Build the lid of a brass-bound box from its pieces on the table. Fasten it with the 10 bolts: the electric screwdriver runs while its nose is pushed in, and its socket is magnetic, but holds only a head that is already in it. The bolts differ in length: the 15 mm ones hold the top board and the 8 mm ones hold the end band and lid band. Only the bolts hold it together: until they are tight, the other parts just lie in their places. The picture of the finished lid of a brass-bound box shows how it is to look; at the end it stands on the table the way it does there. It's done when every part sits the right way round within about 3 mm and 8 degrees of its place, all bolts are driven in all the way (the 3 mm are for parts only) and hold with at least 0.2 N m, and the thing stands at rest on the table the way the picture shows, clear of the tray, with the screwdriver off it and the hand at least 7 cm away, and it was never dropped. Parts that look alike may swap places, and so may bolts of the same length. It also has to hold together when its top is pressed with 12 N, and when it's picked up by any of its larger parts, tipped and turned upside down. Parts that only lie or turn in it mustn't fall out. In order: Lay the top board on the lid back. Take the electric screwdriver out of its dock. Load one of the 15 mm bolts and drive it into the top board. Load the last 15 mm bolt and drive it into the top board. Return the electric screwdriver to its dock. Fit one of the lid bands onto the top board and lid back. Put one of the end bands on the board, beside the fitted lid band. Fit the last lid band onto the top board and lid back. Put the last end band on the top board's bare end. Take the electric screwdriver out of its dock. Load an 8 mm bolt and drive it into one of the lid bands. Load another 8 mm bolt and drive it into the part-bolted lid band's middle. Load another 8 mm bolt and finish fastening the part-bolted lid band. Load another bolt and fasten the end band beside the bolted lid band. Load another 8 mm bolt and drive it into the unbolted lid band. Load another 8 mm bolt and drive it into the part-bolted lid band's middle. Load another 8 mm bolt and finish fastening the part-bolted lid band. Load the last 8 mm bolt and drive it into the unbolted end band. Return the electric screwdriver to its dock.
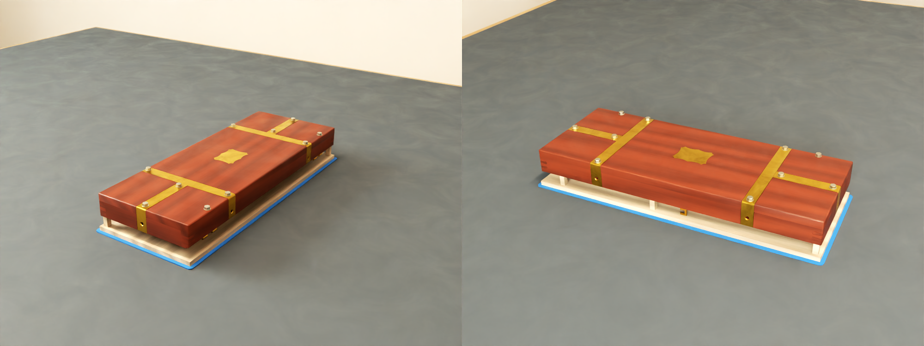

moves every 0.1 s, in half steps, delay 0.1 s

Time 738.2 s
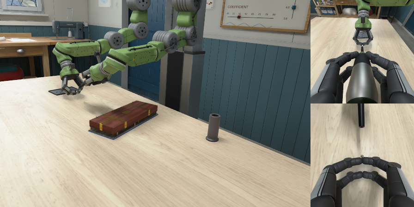C519 R403595565538580455424500435000t518493630i518507631m482506630r482494630e443531634 L432568532442549565575500566013t519514645i518485645m482488644r482512644e516523550

Li506527486m506523487r506477487
Li506527486m506523487r506477487
Li506527486m506523487r507477488
Li507527486m507523487r507477488
Li507527486m507523487r507477488
Ri500496498 Li507527486m507523487r507477488
Li507527486m507523487r507477488
Li507527486m507523487r507477488
L498496506497500497500i507527486m507523487r507477488
L491496513494500495500i507527486m507523487r507477488
L486494519489500491500i507527486m507523487r507477488
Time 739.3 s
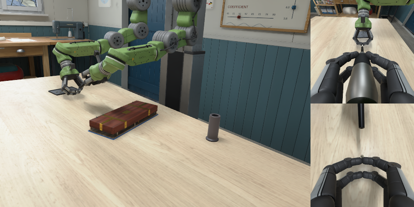C519 R403595565538580455424500435000t518493630i518507631m482506630r482494630e443531634 L432568532443551564575500566013t519514645i518485645m482488644r482512644e516523550

L482490527488500487500i507527486m507523487r507477488
L479490527488498487500i507527486m507523487r507477488
L479494527488498487500i507527486m507523487r507477488
L482500524492500491500i507527486m507523487r507477488
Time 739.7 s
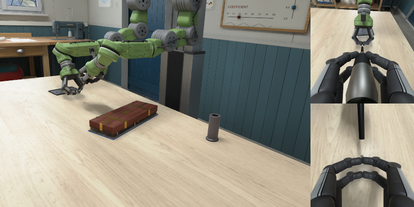C519 R403595565538580455424500435000t518493630i518507631m482506630r482494630e443531634 L427568537448561559575499567013t519514645i518485645m482488644r482512644e515522554

L483508520i507527486m507523487r507477488
R502500501 L490512515498500499500i507527486m507523487r507477487
L494508510i507527486m507523487r507477487
L496502507i507527486m507523487r507477488
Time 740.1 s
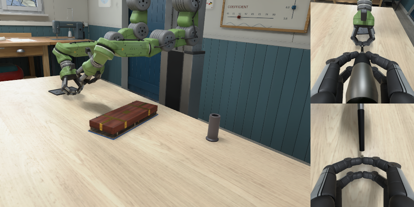C519 R403595565538580455424500435000t518493630i518507631m482506630r482494630e443531634 L424570541450565558575498567013t519514645i518485645m482488644r482512644e513522556

L500500506i507527486m507523487r507477488
Li507527486m507523487r507477488
R502496501 Li507527486m507523487r507477487
R502498501 Li507527486m507523487r507477487
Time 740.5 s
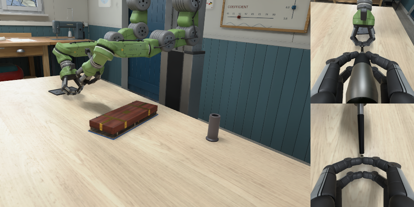C519 R403595565538580455424500435000t518493630i518507631m482506630r482494630e443531634 L424571542450565558575498567013t519514645i518485645m482488644r482512644e512523556

Li507527486m507523487r507477487
Li507527486m507523487r507477488
Li507527486m507523487r507477488
L502496501i507527486m507523487r507477487
Li507527486m507523487r507477487
Li507527486m507523487r507477487
R502496501 Li507527486m507523487r507477488
Li507527486m507523487r507477488
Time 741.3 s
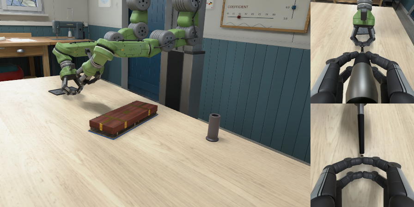C519 R403595565538580455424500435000t518493630i518507631m482506630r482494630e443531634 L423570542450565558575498567013t519514645i518485645m482488644r482512644e512522556

R502500501 Li507527486m507523487r507477487
Li507527486m507523487r507477487
Li507527486m507523487r507477487
R502496501 Li507527486m507523487r507477487
R504498501i500496497 Li507527486m507523487r507477487
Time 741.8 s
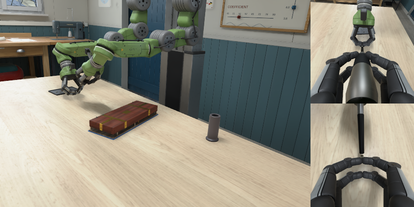C519 R403595565538580455424500435000t518493630i518507631m482506630r482494630e443531634 L423570542450565558575498567013t519514645i518485645m482488644r482512644e512522556

L502496501i507527486m507523487r507477488
R502498501t500502499 L499496504i507527486m507523487r507477488
L498498506i507527486m507523487r507477487
R502496501i500496498 Li507527486m507523487r507477487
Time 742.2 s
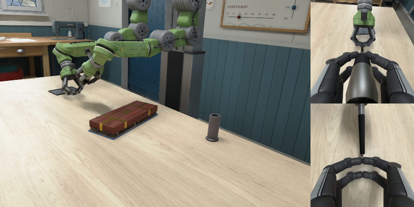C519 R403595565538580455424500435000t518493631i518507631m482506630r482494630e444531634 L423570542450565558575498567013t519514645i518485645m482488644r482512644e512522556

L500498503i507527486m507523487r507477487
Li507527486m507523487r507477487
R502498501 L500498503503498497500i507527486m507523487r507477488
L502498501505492494500i507527486m507523487r507477488
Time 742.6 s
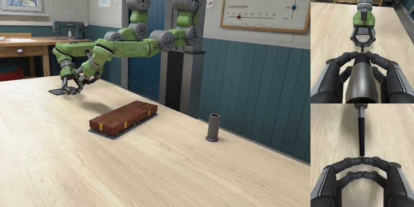C519 R403595565538580455424500435000t518493631i518507631m482506630r482494630e444531634 L423571543450565558575498567013t519514645i518485645m482488644r482512644e512523556

L502498501505492494500i507527486m507523487r507477488
L502498501i507527486m507523487r507477488
L502498501496504505500i507527486m507523487r507477488
L503498503490514512500i507527486m507523487r507477488
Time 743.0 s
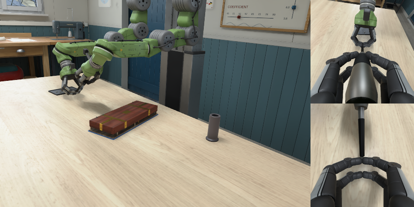C519 R403595565538580455424500436000t518493631i518507631m482506630r482494630e443531634 L422571543450565558572493569013t519514645i518485645m482488644r482512644e512522556

L503498503488516514500i507527486m507523487r507477488
L503498503491512511500i507527486m507523487r507477487
L503498503497502503500i507527486m507523487r508477487
R502500501 L502498501507490492500i507527486m507523487r508477487
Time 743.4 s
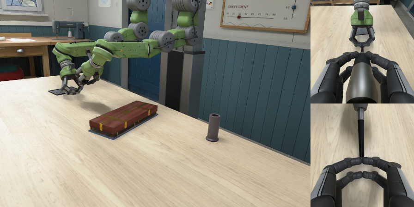C519 R403595565538580455424500435000t518493631i518507631m482506630r482494630e443531634 L422571543450565558578504562013t519514645i518485645m482488644r482512644e512523556

R502498501 L502498501509488489500i507527486m507523488r508477488
Li508527486m507523488r508477488
Li508527486m507523487r508477487
L502496501i508527486m507523487r508477487
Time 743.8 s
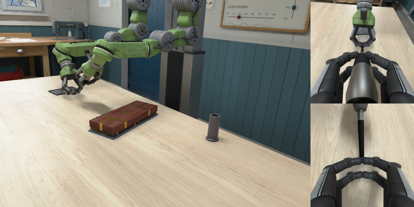C519 R403595565538580455424500435000t518493631i518507631m482506630r482494630e443531634 L422571543450565558574498567013t519514645i518485645m482488644r482512644e512523556

L503494500i508527486m508523487r508477487
L504492498i508527486m508523488r508477488
L507490495i508527486m508523488r508477488
L509488492i508527486m508523488r508477488
L512486489i508527486m508523487r508477487
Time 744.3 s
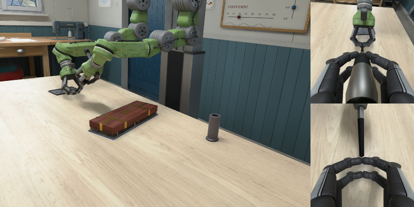C519 R403595565538580455424500435000t518494631i518506631m482506630r482494630e443531634 L423571543450565558574498567013t519514645i518485645m482488644r482512644e512523556

R503500500m500496498 L513484488i508527486m508523487r508477487
L512484489i508527486m508523487r508477487
L508488494i508527486m508523487r508477487
L504492498i508527486m508523488r508477488
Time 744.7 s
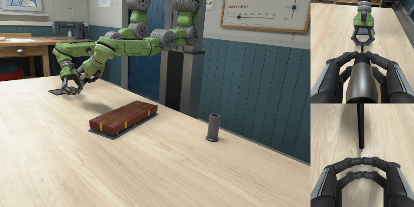C519 R403595565538580455424500435000t518494630i518505630m482506630r482494630e443531634 L425568540450565558574498567013t519514645i518485645m482488644r482512644e513521555

Rr500504498 Li508527486m508523488r508477488
L503496500i508527486m508523487r508477487
Li508527486m508523487r508477487
Li508527486m508523487r508477487
Li508527486m508523488r508477488
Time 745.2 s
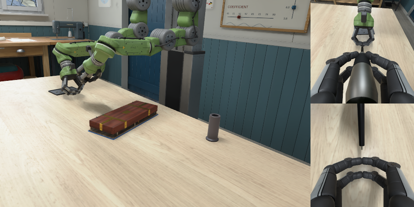C519 R403595565538580455424500435000t518494630i518505630m482506630r482494630e443531634 L425567539450565558574498567013t519514645i518485645m482488644r482512644e513521555

Li508527486m508523488r508477488
Li508527486m508523487r508477487
Li508527486m508523487r508477487
Li508527486m508523487r508477487
Li508527486m508523488r508477488
Li508527486m508523488r508477488
Li508527486m508523487r508477487
Li508527486m508523487r508477487
Li508527486m508523487r508477487
Li508527486m508523488r508477488
Li508527486m508523488r508477488
Li508527486m508523487r508477487
Li508527486m508523487r508477487
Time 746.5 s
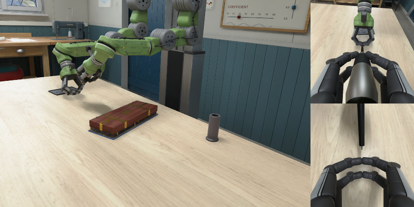C519 R403595565538580455424500435000t518494630i518505630m482506630r482494630e443531634 L425567539450565558574498567013t519514645i518485645m482488644r482512644e513521555

Li508527486m508523487r508477487
Li508527486m508523487r508477487
Li508527486m508523488r508477488
Li508527486m508523488r508477488
Li508527486m508523487r508477487
Li508527486m508523487r508477487
Li508527486m508523487r508477487
Li508527486m508523488r508477488
Li508527486m508523488r508477488
Li508527486m508523487r508477487
Li508527486m508523487r508477487
Li508527486m508523487r508477487
Li508527486m508523487r508477487
Li508527486m508523488r508477488
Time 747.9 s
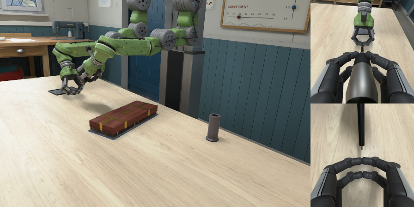C519 R403595565538580455424500435000t518494630i518505630m482506630r482494630e443531634 L425567539450565558574498567013t519514645i518485645m482488644r482512644e513521555

Li508527486m508523488r508477488
Li508527486m508523487r508477487
Li508527486m508523487r508477487
Li508527486m508523487r508477487
Li508527486m508523487r508477487
Li508527486m508523488r508477488
Li508527486m508523488r508477488
Li508527486m508523487r508477487
Li508527486m508523487r508477487
Li508527486m508523487r508477487
Li508527486m508523487r508477487
Li508527486m508523487r508477487
Li508527486m508523488r508477488
Li508527486m508523488r508477488
Li508527486m508523487r508477487
Li508527486m508523487r508477487
Li508527486m508523487r508477487
Li508527486m508523487r508477487
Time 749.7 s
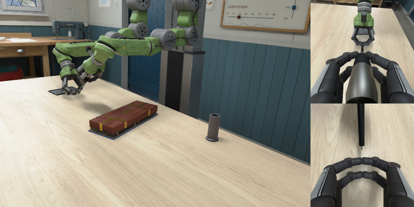C519 R403595565538580455424500435000t518494630i518505630m482506630r482494630e443531634 L425567539450565558574498567013t519514645i518485645m482488644r482512644e513521555

Li508527486m508523487r508477488
Li508527486m508523487r508477488
Li508527486m508523487r508477487
Li508527486m508523487r508477487
Li508527486m508523487r508477487
Li508527486m508523487r508477488
R500496503m500497498 L503494500i508527486m508523487r508477488
R498486506499492507500t500499500i500500499m500499499r500501499 L507486495498500499500i508527486m508523487r508477487
R491470511498482514500t500496500i500504500m500503500r500497500 L513474488496500499500i508527486m508523487r508477487
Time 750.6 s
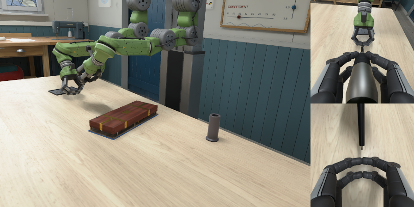C519 R403595565538580455424500435000t518494630i518505630m482506630r482494630e443531634 L425567539450565558574498567013t519514645i518485645m482488644r482512644e513521555

R481452516496470526500t500494500i500507500m500505500r500494500 L522458477493500496500i508527486m508523487r508477487
R473440522494458534500m500505500 L530444465491498495500i508527486m508523487r508477488
R468442528494448540500 L538434451488498492500i508527486m508523487r508477488e503480484
R464452530496442541500 L544434443485500493500i508527486m508523487r508477487e501488477
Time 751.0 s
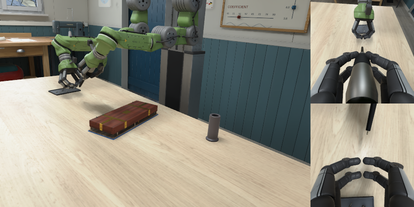C519 R399586568532586460440485421006t518489630i518510630m482510630r482489630e444529635 L429560534452568554574499567013t519514645i518485645m482488644r482512644e514517554

R465470528499440541500e494496495 L546442434484500491500i508527486m508523487r508477487
R466484527500440540500 L550454430484498491500i508527486m508523487r508477487e502474473
R465492528503438539500 L556470424482498490500i508527487m508523488r508477488
R465498531505436536500 L560486422481498489500i508527487m508523488r508477488
